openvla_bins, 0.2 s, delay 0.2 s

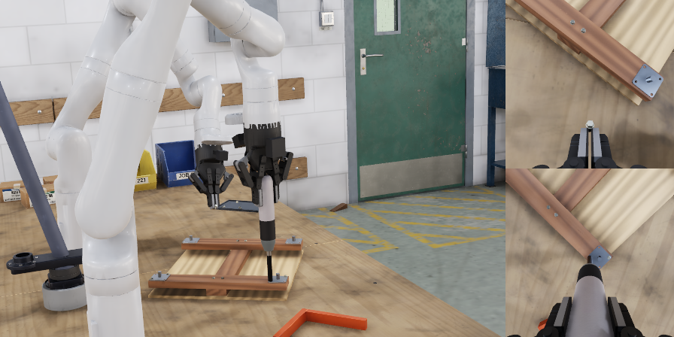R 26 49 1456, 5 97 22, 82 -17 55, 32. L -105 83 1900, 10 96 -26, -89 -3 -45, 2. Camera 584, -5 -98 -21

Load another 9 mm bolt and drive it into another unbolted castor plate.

128 128 128 128 128 128 0 128 128 128 128 128 128 2
